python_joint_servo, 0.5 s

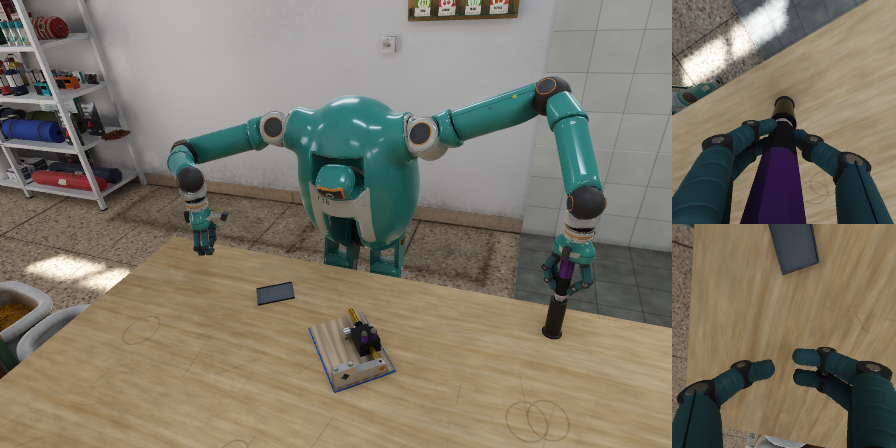R joints 40 76 -27 121 83 -97 29, 370 -331 161, 0 0 -100, 94 34 0, 17, tips 0 -18 130, 12 16 130, -12 16 130. L joints 49 120 -77 96 119 -57 -137, 254 632 157, -2 -2 -100, 51 86 -2, 16, tips 0 16 145, 12 -15 146, -12 -19 146. Torso joints 477. Base. Camera 1220 502 906, -77 -37 -53, -38 92 -9
right.servo_j([0.704, 1.332, -0.464, 2.115, 1.444, -1.699, 0.503])
right.gripper.move(0.017)
right.move_thumb(0.000, -0.018, 0.130)
right.move_index(0.012, 0.016, 0.130)
right.move_middle(-0.012, 0.016, 0.130)
left.servo_j([0.862, 2.094, -1.349, 1.684, 2.070, -1.000, -2.399])
left.gripper.move(0.016)
left.move_thumb(0.000, 0.016, 0.145)
left.move_index(0.012, -0.015, 0.146)
left.move_middle(-0.012, -0.019, 0.146)
torso.move(0.477)
base.move(0.000, 0.000, 0.000)

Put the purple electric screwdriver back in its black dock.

right.servo_j([0.703, 1.333, -0.464, 2.116, 1.444, -1.699, 0.503])
left.servo_j([0.855, 2.087, -1.359, 1.686, 2.068, -0.981, -2.398])
left.gripper.move(0.001)
left.move_thumb(0.000, -0.013, 0.130)
left.move_index(0.012, 0.009, 0.135)
left.move_middle(-0.012, 0.007, 0.134)
